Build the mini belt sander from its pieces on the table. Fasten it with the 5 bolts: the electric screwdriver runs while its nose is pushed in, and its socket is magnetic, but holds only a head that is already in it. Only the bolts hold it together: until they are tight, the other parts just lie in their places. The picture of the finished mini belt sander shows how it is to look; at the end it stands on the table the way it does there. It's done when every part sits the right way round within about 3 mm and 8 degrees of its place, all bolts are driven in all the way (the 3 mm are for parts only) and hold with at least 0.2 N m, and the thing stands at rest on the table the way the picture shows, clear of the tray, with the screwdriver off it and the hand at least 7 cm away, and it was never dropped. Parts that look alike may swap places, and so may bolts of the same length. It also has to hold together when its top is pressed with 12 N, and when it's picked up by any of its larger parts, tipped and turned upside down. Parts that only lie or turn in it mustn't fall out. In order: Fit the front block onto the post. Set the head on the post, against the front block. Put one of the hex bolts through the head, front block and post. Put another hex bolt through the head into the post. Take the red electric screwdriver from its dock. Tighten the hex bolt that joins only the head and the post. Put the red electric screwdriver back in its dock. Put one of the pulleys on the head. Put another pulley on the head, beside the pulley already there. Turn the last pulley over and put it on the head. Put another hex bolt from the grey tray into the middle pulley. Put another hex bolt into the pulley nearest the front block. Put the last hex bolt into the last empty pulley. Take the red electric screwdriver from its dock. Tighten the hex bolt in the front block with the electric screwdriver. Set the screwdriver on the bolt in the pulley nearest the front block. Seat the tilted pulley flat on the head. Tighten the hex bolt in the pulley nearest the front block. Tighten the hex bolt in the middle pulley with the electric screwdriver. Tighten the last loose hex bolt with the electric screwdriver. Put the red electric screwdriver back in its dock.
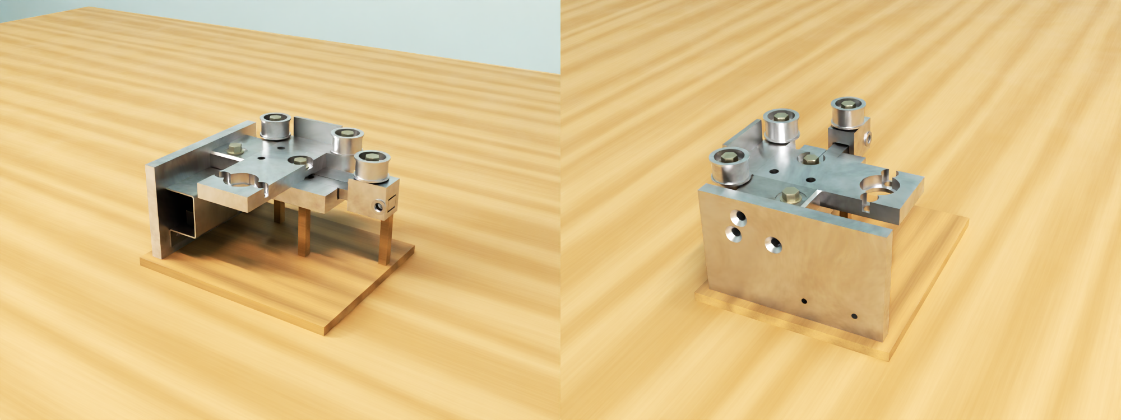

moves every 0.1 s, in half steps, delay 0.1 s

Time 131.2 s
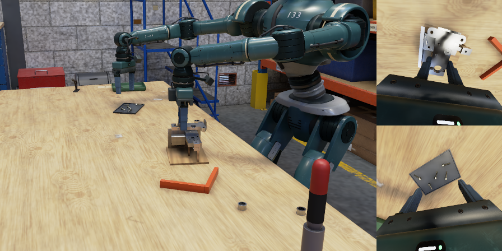C518 R437606696503600499456500410090e502543730 L497603564500600500514500401037e568535541

R489506513
R496502505
hold
hold
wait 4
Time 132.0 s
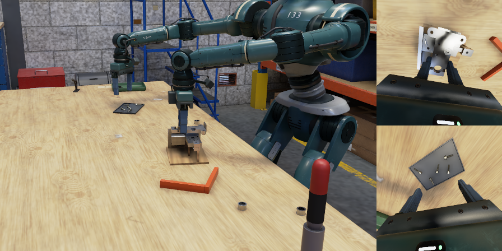C518 R435607698501600501455502411090e501543729 L497604565500600500514500401037e568536541

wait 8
L500502500
L503512498502498499500
L505520496
L503524498
L500520500
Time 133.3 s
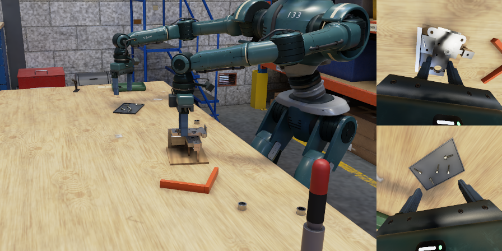C518 R435607698501600501455502411090e501543729 L498608564500600500515500401037e568538541

L497514502
L497508502
L498506501
L499506498
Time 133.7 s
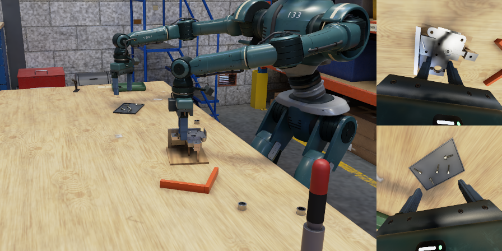C518 R435607698501600501455502411090e501543729 L498610565500600500515500401037e568539542

L499504498501500502500
hold
hold
hold
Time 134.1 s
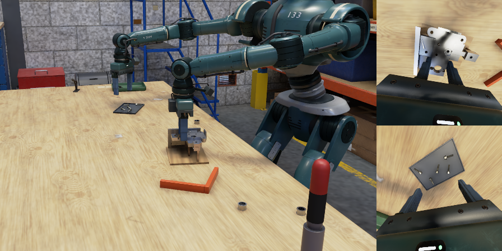C518 R435607698501600501455502411090e501543729 L498610564500600501515501401037e568539542

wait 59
L499502498498500501515
L499502498498500501511
hold
hold
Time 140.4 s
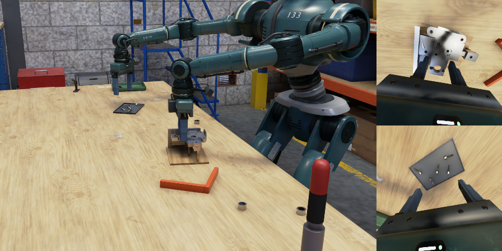C518 R435607698501600501455502411090e501543729 L497610564500600501515501401048e568540542

hold
L500494500
L500484500
L501470502
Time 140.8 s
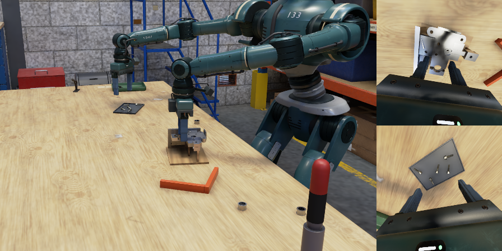C518 R435607698501600501455502411090e501543729 L498609564500600501515501401048e568539542

L501458502502500499500
L500458500
L500470497
L502484499
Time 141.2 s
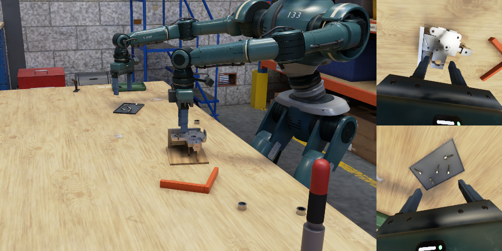C518 R435607698501600501455502411090e501543729 L498601564500600501515501401048e569535541

hold
hold
hold
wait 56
R500500500500498500460
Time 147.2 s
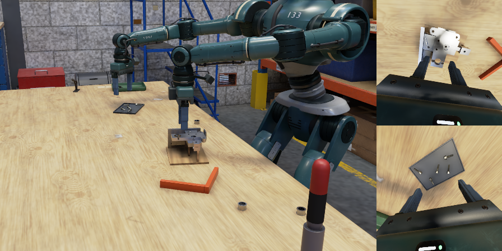C518 R435607698501600501455502411090e501543729 L498601564500600501515501401048e569535541

R505504504501494504460
R510510510504488509460
R518518521506476515460
R523524528507466522462
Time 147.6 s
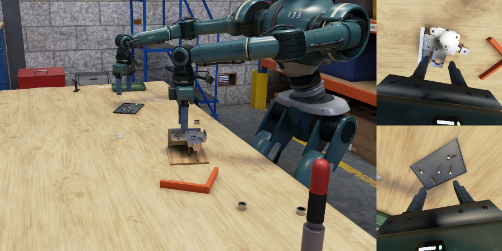C518 R437609699497600503461502408062e503543731 L498601564500600501515501401048e569535541

R523532525507472520500
R517538517504482512500
R508534507501492504500
R502524503
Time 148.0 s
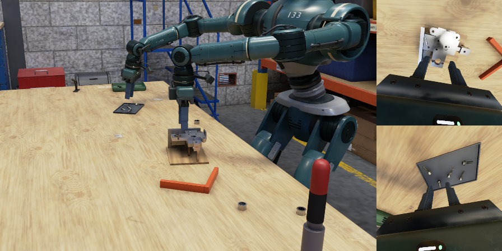C518 R441616704484599505478502403029e509540740 L498601564500600501515501401048e569535541

R501512502
hold
hold
hold
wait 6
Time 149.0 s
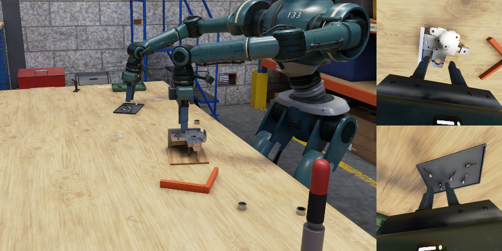C518 R441618705484599505478502403029e509541739 L498601564500600501515501401048e569535541

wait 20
R500500500500498500496
R500506497
R500518497500500500500
R500526497
R500524500
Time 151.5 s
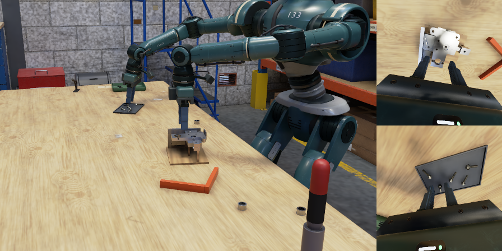C518 R441621704484599505478502402025e509542739 L498601564500600501515501401048e569535541

R500518500501502502500
R500516500
R500510500500500500503
hold
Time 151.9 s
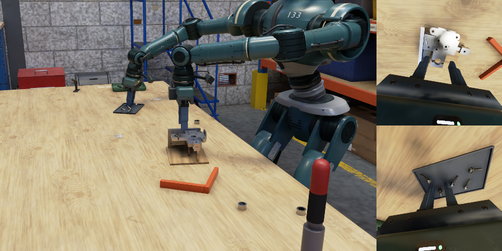C518 R441624704484599506478502403025e508543738 L498601564500600501515501401048e569534541

R500504500
R499504498500500500496
hold
R499504498500500500496
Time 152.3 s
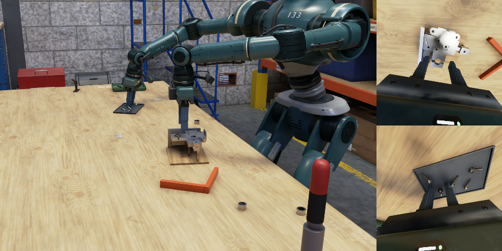C518 R441624704484599506478502403024e508543738 L498601564500600501515501401048e569535541

R500504500500500500496
hold
R500504500500500500496
hold
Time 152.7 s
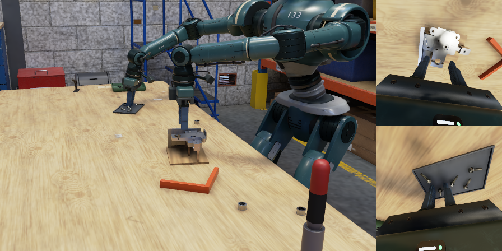C518 R441624704484599506478502403017e508543738 L498601564500600501515501401048e569535541

R500504500500500500496
hold
R500504500500500500497
hold
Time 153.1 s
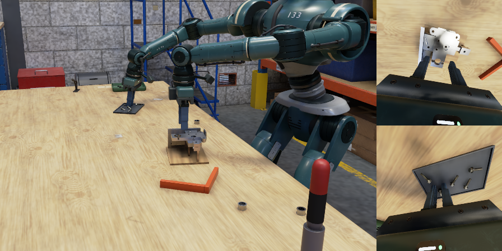C518 R441624704484599506478502403011e508543738 L498601564500600501515501401048e569535541

R500504500500500500497
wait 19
R500502500500500500495 L498498501
R499490498 L497494500
R500474497499500498500 L500486500
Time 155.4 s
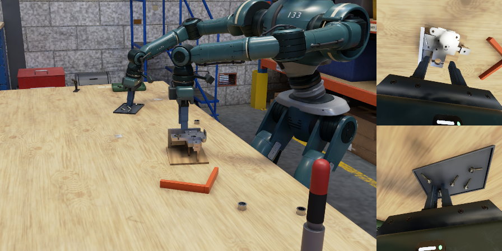C518 R441624704484598506478502403010e508543738 L498600564500600501515501401048e569534541

R505446489498502497500 L509476498
R512430476495504494500 L523468498
R527444448489508488500 L546472496
R539470422481512481500 L565482494
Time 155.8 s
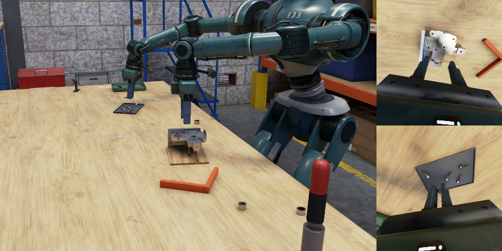C518 R444612699488599502475499403010e509540739 L502595564500600501515501401048e572531536

R547486406479516478500e483502483 L571490492
R552488402479516478500 L570490494e552484459
R552488405479516478500e484506482 L572488494
R552488405478516477500 L572486494
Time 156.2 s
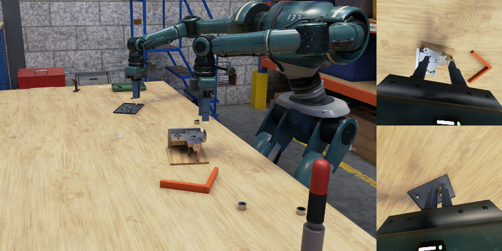C518 R454609679503599488463489408011e506542736 L517592562500600501515501401048e584528527

R551488403478516477500 L572488494
R549490402478516477500 L571490492
R548486403479516478500 L571486492
R549484404479516478500 L572486494
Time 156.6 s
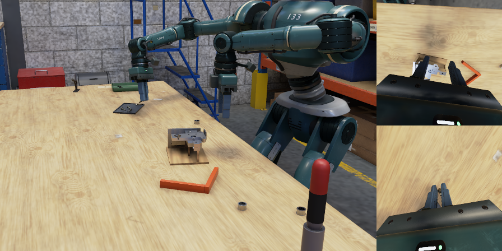C518 R464606658516594471450483415011e503544731 L532590561500600501515501401048e596525520

R549484404479516478500 L574488496
R547484406478516477500 L574488493
R546484404478516477500 L573488491
R548486403479516478500 L570488491
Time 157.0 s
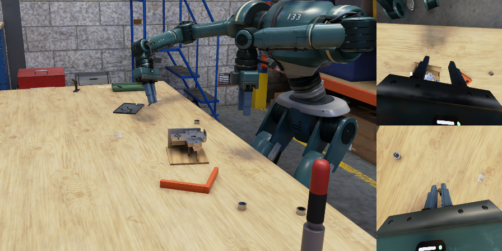C518 R474602638527585455438480424011e500547726 L548587559500600501515501401048e609525516

R548486403479516478500 L564490493
R547486401479518478500 L557492493
R547486401478518477500e490520465 L545492494
R547484401477516479500 L535494497
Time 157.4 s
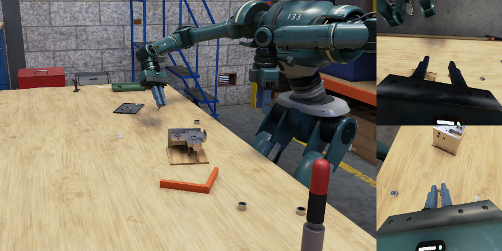C518 R483599618533572440426480436011e497552719 L559585558500600501515501401048e621525514

R545482402477516479500 L523496498
R546484404479516478500 L514498499
R546486407479516478500
R544486408479518478500
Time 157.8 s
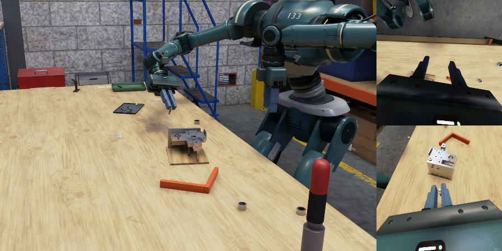C518 R493595597536557426416484448011e496558710 L563584558500600501515501401048e624524513

R541486408479518478500
R541484408477516479500
R540488413479516481500
R534494428483514483500
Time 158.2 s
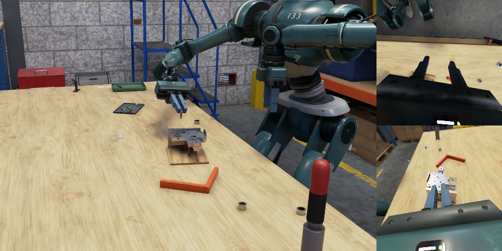C518 R501592578533539414409490460011e496566700 L563584558500600501515501401048e624524513

R523516453489508488500
R509532478495504494500
R502534493
R502524499
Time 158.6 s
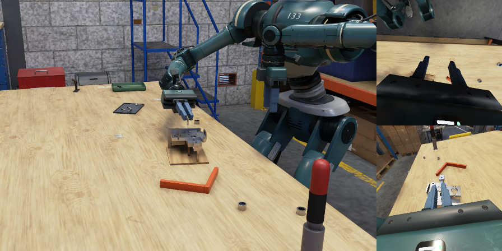C518 R504596572532533411407494464011e499572695 L563584558500600501515501401048e624524513

R500512500
hold
R500500500
hold
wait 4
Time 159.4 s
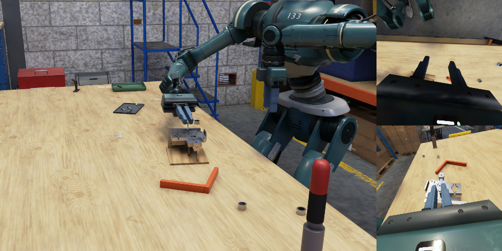C518 R504598572532533411407494464011e499573695 L563584558500600501515501401048e624524513

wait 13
R500502500
R500504500
R500508500
R500508500
R499508498
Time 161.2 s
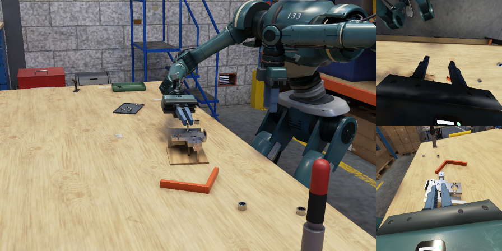C518 R504599572532533411407494464011e500574695 L563584558500600501515501401048e624524513

R499506498
R500506500
R500506500
R499508498
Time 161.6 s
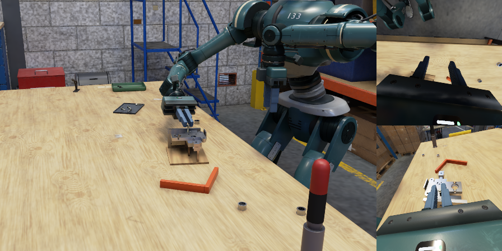C518 R504601572532533411407494464011e500575694 L563584558500600501515501401048e624524513

R499510498
R500510500
R500508500
R500508500
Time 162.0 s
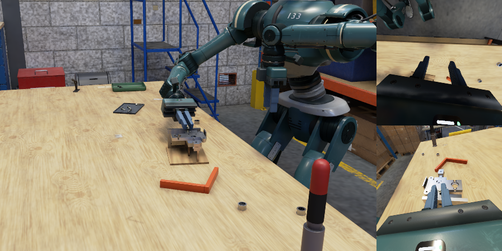C518 R504602572532533411407494464011e501576694 L563584558500600501515501401048e624524513

R500504500498500501500
hold
hold
hold
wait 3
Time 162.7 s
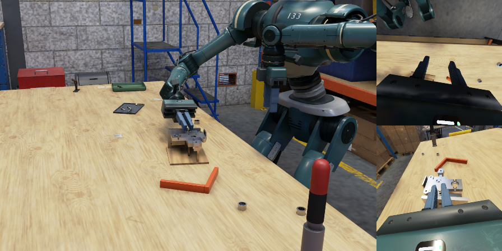C518 R504603572532533411407493464011e502576694 L563584558500600501515501401048e624524513

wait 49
R500500500500500500514
R500500500500500500508
hold
hold
R500498500
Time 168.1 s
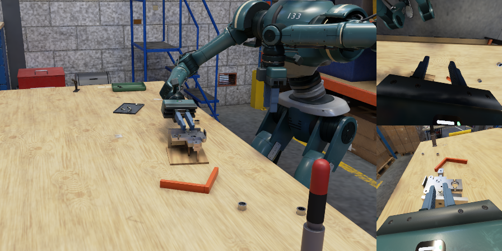C518 R504603572532533411407493464019e502576694 L563584558500600501515501401048e624524513

R498488504
R495476514
R488458531500502500500e483466535
R478448551502506496510
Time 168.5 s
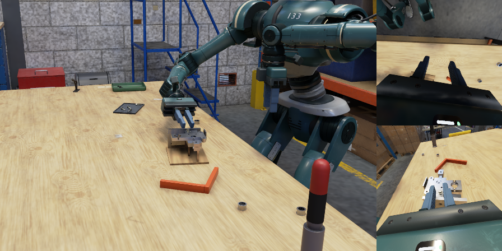C518 R504601573532533411407493464019e501575695 L563584558500600501515501401048e624524513

R465460568507518485500
R455484578513532473500
R452502580515542467500
R451510578517544465500
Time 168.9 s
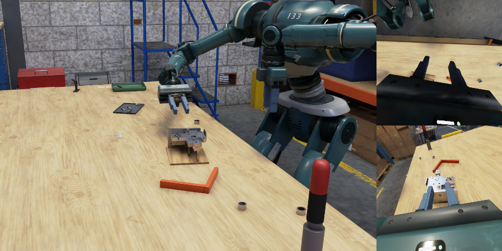C518 R495593588521535409402507480029e499563713 L563584558500600501515501401048e624524513

R451514578517546465500
R449512579518546464500
R449512579517546463500
R446514579517548463500
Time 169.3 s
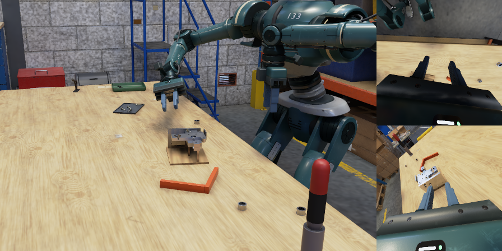C518 R486595602503542409405529510029e500552723 L563584558500600501515501401048e624524513

R449516579517548463500
R450516581517546463500
R450516584518546464500
R452516583518546464500
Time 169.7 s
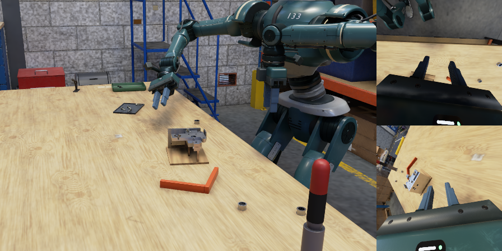C518 R473599621485556418428550548029e505543734 L563584558500600501515501401048e624524513

R453514582518548464500
R457514584518548464500
R458514585517548465500
R458514585516546464500
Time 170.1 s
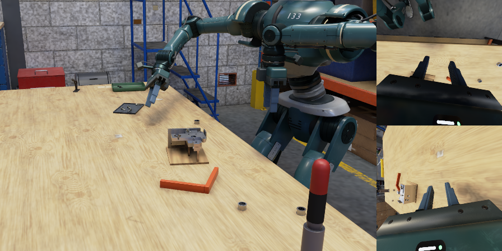C518 R463602638476571433463557574029e509539740 L563584558500600501515501401048e624524513

R456514585517546463500
R457512584518546464500
R458512585518546464500
R457512586517546465500
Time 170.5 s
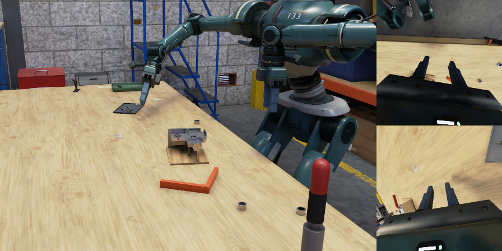C518 R454606657477584451505551586029e511538741 L563584558500600501515501401048e624524513

R457514584517546465500e490494490
R460514581518546464500
R463514584518546464500
R466514585518546464500
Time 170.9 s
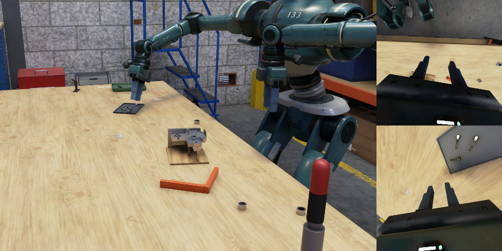C518 R445609675486594468545535583029e508537739 L563584558500600501515501401048e624524513

R464512586518546464500 L500500500
R465512580518544467500
R470522567514536472500e469508461
R477530547512526479500
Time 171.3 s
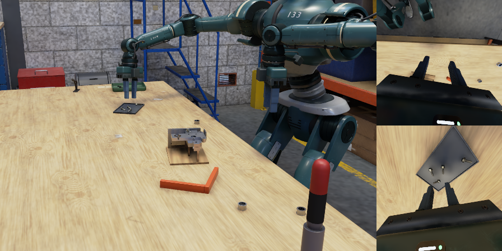C518 R438612693503598482575510566029e503539732 L563584558500600501515501401048e624524513

R486530525507514490500
R497524510503506498500
R500514503
hold
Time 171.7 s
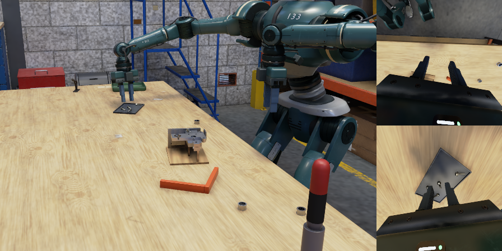C518 R436618698508599485581502558029e500541728 L563584558500600501515501401048e624525513

R500502500
hold
hold
hold
